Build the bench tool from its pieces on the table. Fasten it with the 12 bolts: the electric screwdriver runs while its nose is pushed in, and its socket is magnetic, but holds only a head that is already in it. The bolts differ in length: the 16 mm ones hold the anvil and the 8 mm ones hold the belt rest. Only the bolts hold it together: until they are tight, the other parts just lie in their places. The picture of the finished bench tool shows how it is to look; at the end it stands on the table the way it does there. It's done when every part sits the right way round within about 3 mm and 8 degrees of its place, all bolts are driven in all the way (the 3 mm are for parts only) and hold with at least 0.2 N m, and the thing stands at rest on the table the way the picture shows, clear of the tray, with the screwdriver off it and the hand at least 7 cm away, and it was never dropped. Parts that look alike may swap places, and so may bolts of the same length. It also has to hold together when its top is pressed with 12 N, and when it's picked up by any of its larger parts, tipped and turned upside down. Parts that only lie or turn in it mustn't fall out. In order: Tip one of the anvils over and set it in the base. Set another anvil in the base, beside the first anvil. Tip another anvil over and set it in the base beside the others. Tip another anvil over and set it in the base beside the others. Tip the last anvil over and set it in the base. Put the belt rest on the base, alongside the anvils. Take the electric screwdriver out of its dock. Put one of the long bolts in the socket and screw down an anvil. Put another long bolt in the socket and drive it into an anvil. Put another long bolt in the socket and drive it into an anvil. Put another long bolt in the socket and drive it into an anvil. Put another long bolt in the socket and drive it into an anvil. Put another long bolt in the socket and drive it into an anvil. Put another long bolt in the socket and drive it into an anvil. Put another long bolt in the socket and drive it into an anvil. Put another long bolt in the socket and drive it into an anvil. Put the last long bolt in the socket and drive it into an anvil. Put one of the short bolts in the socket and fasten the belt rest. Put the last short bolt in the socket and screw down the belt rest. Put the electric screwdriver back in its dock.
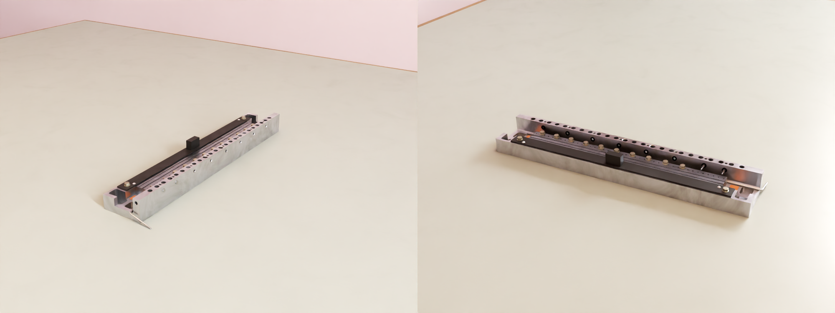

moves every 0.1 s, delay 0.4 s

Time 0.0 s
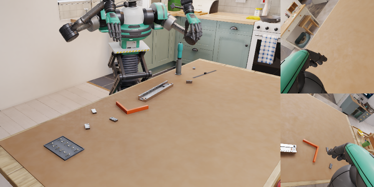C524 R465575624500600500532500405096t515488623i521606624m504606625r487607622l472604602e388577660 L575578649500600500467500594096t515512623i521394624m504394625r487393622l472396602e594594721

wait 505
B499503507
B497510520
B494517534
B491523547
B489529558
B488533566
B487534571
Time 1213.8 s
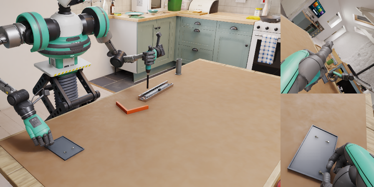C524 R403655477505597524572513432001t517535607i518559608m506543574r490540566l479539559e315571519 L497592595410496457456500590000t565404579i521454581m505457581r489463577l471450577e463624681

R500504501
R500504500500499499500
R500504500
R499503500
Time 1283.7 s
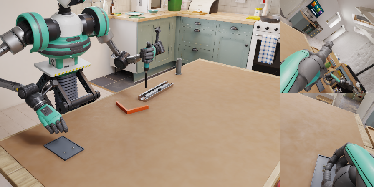C524 R424643485536591521565492424000t518540606i519552608m507545563r490543556l478541551e314593529 L492580568410496457457501590000t565404579i521455581m505457581r489464577l471450577e472623666

R522495515509497492500 L490480458
R521497515509497492500 L490481459
R522498516509497492500 L491480461
R524497517509497492500 L494488470
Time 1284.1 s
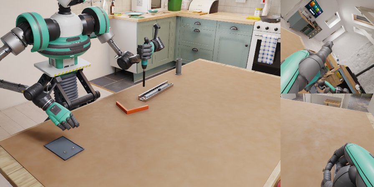C524 R433641491543584534567495426000t518540606i519552608m507545563r490543556l478541551e318597528 L490571552410496457457501590000t565404579i521455580m505457581r489464577l471450577e478618652

R524496517509497493500 L497501483
R523495517509497493500 L500506493
R523495518509497492500
R523495518509497492500
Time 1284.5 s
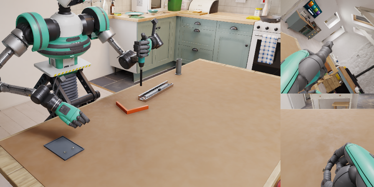C524 R445639499551571548571497429000t518540606i519552608m507545563r490543556l478541551e325605529 L486565535410496457457501590000t565404579i521455580m505457581r489464577l471450577e481613640

R523494518509497492500
R523494517509497492500
R523495517509497492500
R523496517509497493500
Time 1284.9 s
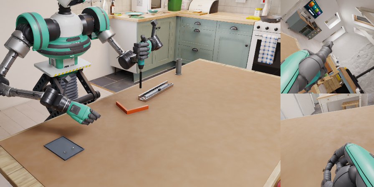C524 R455637508556558560574499433000t518540606i519552608m507545563r490543556l478541551e332611531 L486566534410496457457500590000t565404579i521455580m505457581r489464577l471450577e480613639

R523496517509498493500
R523496517509498492500
R524496518509497492500
R524496517509497493500
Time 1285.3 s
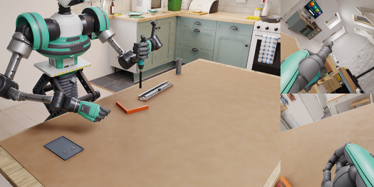C524 R466634515558542570577500436000t518540606i519552608m507545563r490543556l478541551e341618534 L486566534410496457456500590000t565404579i521455580m505457581r489464577l471450577e480613639

R523496516509497493500
R522496517509497492500
R523497517509498492500
R524497516509498493500
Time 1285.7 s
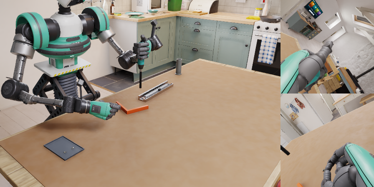C524 R476632523559525577580500440000t518540606i519552608m507545563r490543556l478541551e352623538 L486566534410496457456500590000t565404579i521455580m505457581r489464577l471450577e480613639

R524497516509497493500
R524496517509497492500e527503511
R524496520509497492500e524500507
R523496520509497493500
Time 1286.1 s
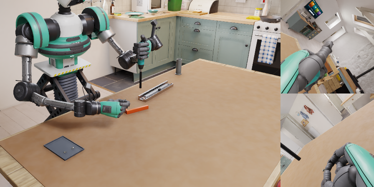C524 R485631530557510581582499442000t518540606i519552608m507545563r490543556l478541551e363627544 L486566534410496457456500590000t565404579i521455580m505457581r489464577l471450577e480613639

R522496517509498493500
R517493513507498495500
R510488508504499497500
R504489502
